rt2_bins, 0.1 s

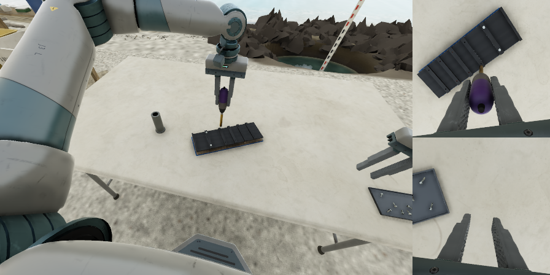R 516 -458 843, 0 22 -97, 35 91 21, 37. L 634 76 948, 1 0 -100, -1 100 0, 33. Base. Head 14 50. Camera 130 17 1333, 62 16 -77, 24 -97 0

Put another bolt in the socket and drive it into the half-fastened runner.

0 121 113 127 118 127 141 174 128 128 128 128 128 128 255 128 128 128 128 128
